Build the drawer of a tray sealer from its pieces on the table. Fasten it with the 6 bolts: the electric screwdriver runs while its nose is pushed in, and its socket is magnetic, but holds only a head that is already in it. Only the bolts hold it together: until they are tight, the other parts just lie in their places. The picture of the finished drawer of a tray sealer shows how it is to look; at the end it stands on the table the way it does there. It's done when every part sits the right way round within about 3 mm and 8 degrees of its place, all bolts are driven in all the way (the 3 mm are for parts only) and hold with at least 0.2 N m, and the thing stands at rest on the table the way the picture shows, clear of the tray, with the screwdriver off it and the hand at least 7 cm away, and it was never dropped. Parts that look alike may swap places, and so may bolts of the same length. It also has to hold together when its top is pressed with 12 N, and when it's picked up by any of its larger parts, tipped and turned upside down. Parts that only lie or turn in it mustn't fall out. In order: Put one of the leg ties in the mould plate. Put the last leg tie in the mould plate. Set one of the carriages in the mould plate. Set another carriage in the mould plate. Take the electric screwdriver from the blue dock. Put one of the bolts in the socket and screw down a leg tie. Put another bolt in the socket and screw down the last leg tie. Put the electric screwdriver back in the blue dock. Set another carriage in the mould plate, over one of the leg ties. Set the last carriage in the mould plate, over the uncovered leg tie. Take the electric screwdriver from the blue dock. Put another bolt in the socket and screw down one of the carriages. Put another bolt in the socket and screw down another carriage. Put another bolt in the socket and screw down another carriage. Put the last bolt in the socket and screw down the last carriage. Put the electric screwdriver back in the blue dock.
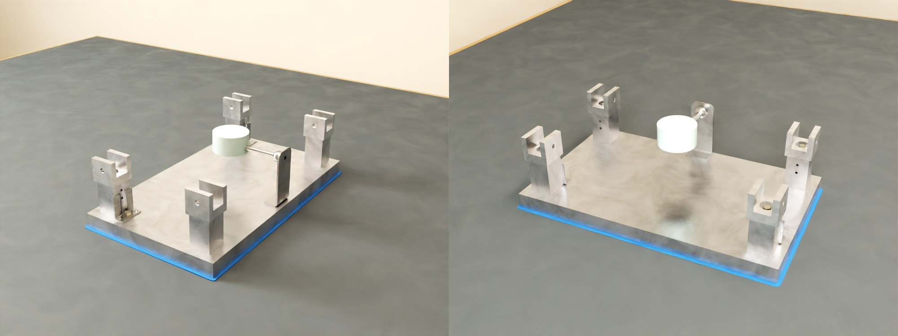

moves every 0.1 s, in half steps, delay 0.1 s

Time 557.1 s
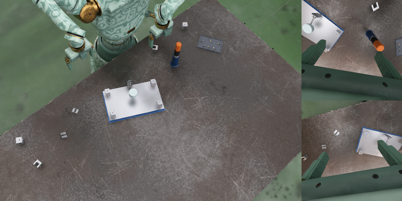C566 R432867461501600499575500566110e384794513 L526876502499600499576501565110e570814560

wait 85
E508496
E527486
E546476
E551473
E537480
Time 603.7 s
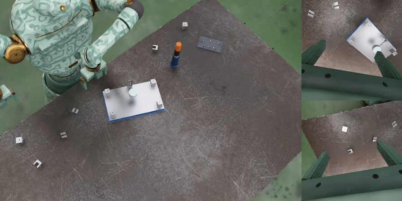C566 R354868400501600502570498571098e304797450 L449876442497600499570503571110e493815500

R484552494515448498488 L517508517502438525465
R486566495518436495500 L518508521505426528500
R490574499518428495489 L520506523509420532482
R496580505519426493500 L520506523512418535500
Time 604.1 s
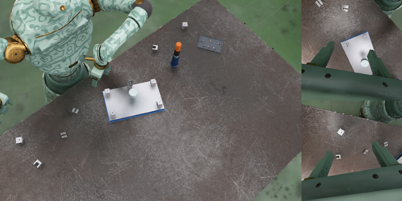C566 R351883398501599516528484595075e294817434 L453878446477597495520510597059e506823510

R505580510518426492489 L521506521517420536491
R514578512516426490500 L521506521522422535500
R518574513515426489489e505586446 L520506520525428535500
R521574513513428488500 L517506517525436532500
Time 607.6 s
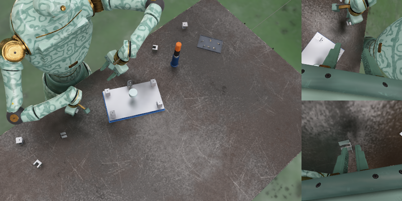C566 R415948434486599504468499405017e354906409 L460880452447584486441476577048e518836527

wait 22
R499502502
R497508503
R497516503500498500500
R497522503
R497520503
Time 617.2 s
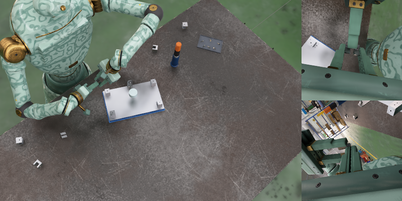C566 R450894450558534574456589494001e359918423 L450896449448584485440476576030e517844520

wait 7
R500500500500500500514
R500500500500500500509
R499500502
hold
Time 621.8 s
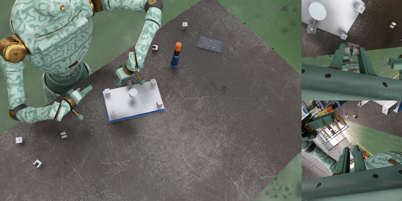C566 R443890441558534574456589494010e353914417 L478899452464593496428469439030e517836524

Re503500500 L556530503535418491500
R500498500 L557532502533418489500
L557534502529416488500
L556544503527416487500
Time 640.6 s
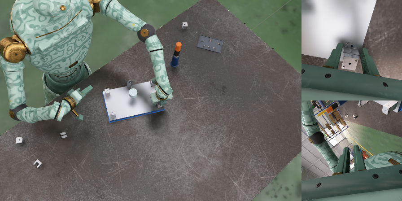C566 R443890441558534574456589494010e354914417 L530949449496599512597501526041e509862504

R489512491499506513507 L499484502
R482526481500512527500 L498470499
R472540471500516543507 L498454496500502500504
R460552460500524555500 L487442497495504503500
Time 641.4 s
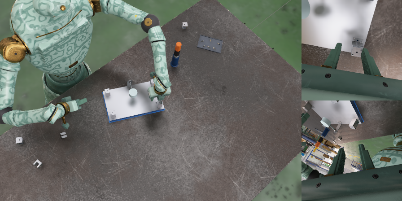C566 R430908427547568557413548514038e336899406 L522932448491600502598509520045e516848516

R440570447489550562506 L404448504463520521504
R438568446487554558500 L397444503460520521500
R438568446485556553503 L392442502460518521500
R446558450483550544500 L405448502464516517500
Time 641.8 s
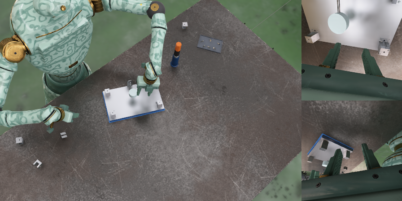C566 R419922417532586539411514542044e330892403 L504922449478596481597523504049e521846529

R458542460482542532500 L424462505471514512500e499456528
R465532467486534525500 L439472506475510510500e486416509
R467530468486532522500e495496503 L447472506478508510500e485426508
R464538468483536522500 L432464507472510510500e485438511
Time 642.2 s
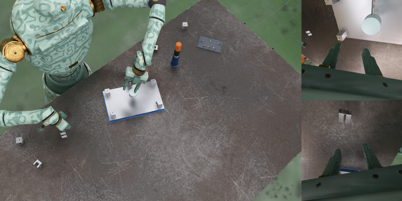C566 R409933407518596520427499569047e327888403 L487914449467587463594531488049e521838536

R461554466480542525500 L411458507464514511500
R464550466480538523500 L401442501457514510500
R469544478486528517500 L397444503454514510500
R482532487492516509500 L409446500457512510500
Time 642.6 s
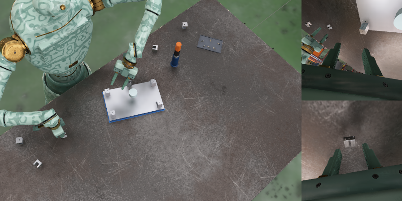C566 R401943399504600504450498587047e326888404 L470904450457572446590532472049e517825538

R494524495496508505500 L424452502462510507500e488482492
R500514500 L442462503471506506500
L462476501480504504500
L477486502487504502500
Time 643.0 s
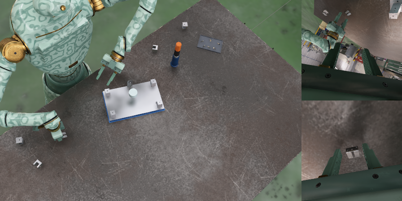C566 R399948397500600500457500590047e326891404 L452893450450552431586526457049e514819535

L490494502
hold
hold
L500500500
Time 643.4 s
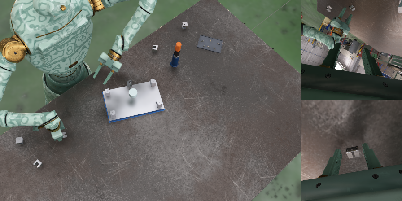C566 R399948397500600500457500590047e326891404 L450892450449549430586525455049e514819535

hold
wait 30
R504506501
R506512502
R505516504
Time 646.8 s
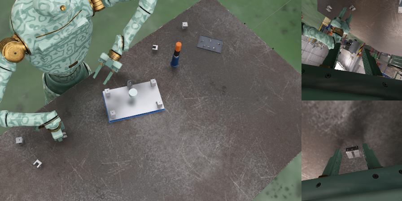C566 R399949398500600500457500590047e326891405 L450892450449549430586525455049e514820535

R502518501
R500516500
R500510500
R500506500
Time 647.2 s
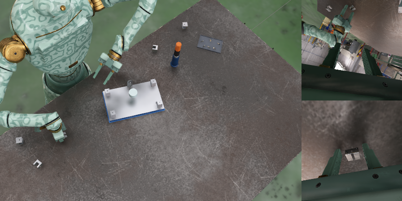C566 R400953398500600500457500590047e327893405 L450892450449549430586525455049e514820535

hold
R497500500
R497500500500500500460
R500500500500500500460
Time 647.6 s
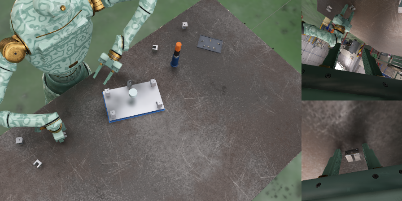C566 R399953398500600500457500590047e327893406 L450892450448549430586525455049e514820535

R500500500500500500460
R499500502500500500490
R499500502500500500490
R500500500500500500490
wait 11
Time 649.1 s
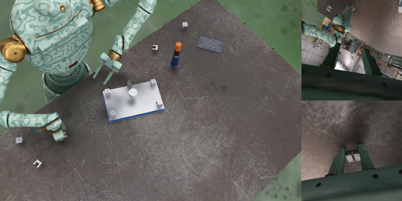C566 R400953398500600500457500590031e327893406 L450892450449549430586525455049e514820535

hold
R499496502 L495502496
R500490500 L491504486
R505478504503498500500 L483508474e494506461
R511466509508496497500 L473514461e491512444
R523454520517490493500 L467522453e487520430
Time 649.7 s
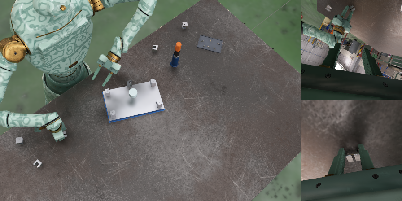C566 R400951398500600501457499590031e327892405 L448893447448549430586525455049e513820531

R536446532528484490500 L462528449e485528426
R551438542537480485500 L466528457e489532437
R562436554544476480500 L474530472e493536454
R569432560545474476500 L485526484
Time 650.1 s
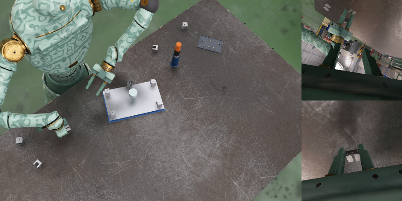C566 R407940404506598520447487584031e331890402 L441899437448549430586526455049e510825516

R574430562548472473500 L495522493e503526487
R572426560548474470500 L498510499
R570428563547476467500
R563434555543480469500
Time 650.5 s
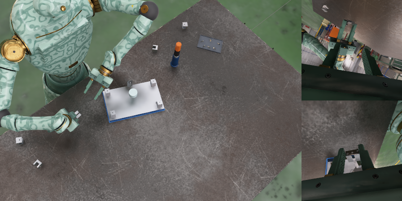C566 R423926417516583553428473564031e342891400 L439904434448549430586525455049e511830512

R555444543538484472500
R542456531527488478500e538522512
R526470522519492485500
R512484513511496491500
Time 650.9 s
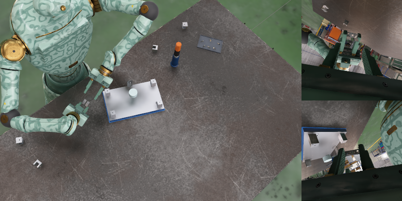C566 R435914427522561576415474546031e352895401 L439904434449549430586525455049e511830512

hold
hold
hold
hold
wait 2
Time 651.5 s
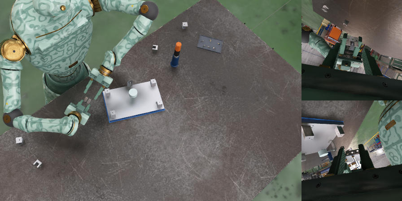C566 R436912429523557579414475544031e354897402 L439904434448549430586525455049e511830512

R500498500
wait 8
L498500499
L495506496502498501500e503514497
Re498500499 L494512492
R499500502 L491514486500498503500
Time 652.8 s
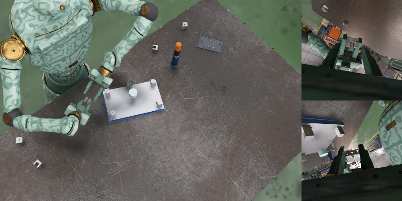C566 R436911429524557579413475543031e354896403 L439904434449549430586526456049e511832512

L489518482
L489508482
L488506492
L494502495500500500500
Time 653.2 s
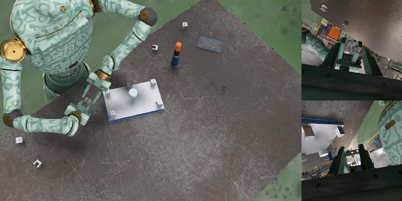C566 R436912429523557579414475544031e354897402 L436908430449549430586527456049e510836508

L498502496
hold
hold
L499498502500500500460
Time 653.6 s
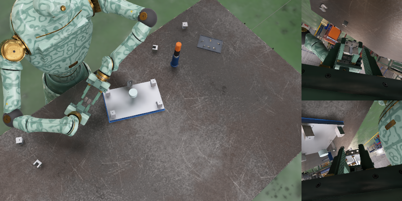C566 R436912429523557579414475544031e354897402 L436908429449549430586527456049e509836507

L500498500500500500460
L500500500500500500469
hold
hold
hold
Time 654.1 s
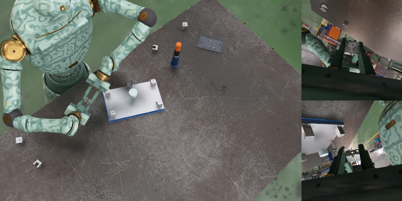C566 R436912429524557579414475544031e354897402 L436908430448549430586528456030e509836507

hold
hold
hold
hold
R499498502500500500515
R499498502500500500510
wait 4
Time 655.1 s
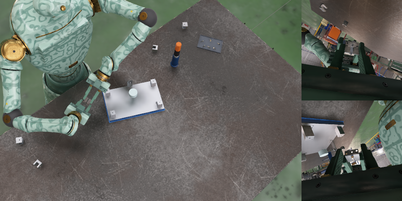C566 R436912429524557579414475544041e354897402 L436908429448549430586527456030e509836507

hold
hold
hold
hold
L500498500
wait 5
R498498499
R498494493
R493488483
R485480471497500500500
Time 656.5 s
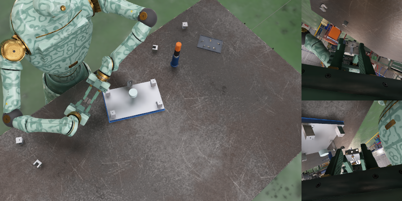C566 R436911428524557579414475544041e354896402 L436908429448549430586527456030e509836507

R476480461494500500500 L499500502500498500500
R463486454487500502500 L500504503500492500500e498502496
R450498448481498507500 L506510502501484496500e495500490
R432510444474498509500e450466491 L514522505504472493500e489502482
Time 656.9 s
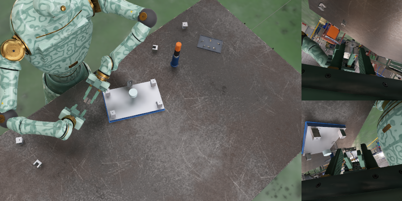C566 R430908419523562575414477546041e350891399 L436909430451549428587527460030e509836506

R418522439467500511500 L524534505508462488500e486508477
R411524438462500510500 L535542509513454482500e484518473
R411530441463500512500 L543554514524452479500e481522467
R416530435463500512500 L552558513534454479500
